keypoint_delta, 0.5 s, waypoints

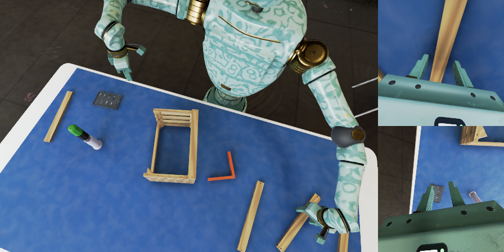R -245 622 511, 0 100 0, 21 0 -98, 35. L 538 887 -47, 0 100 1, -68 -1 73, 56. Base. Camera 910, 2 92 40, 100 -2 0

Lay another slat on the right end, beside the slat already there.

R500500501500501499501501500 L500508501500500498500500498 B500500499
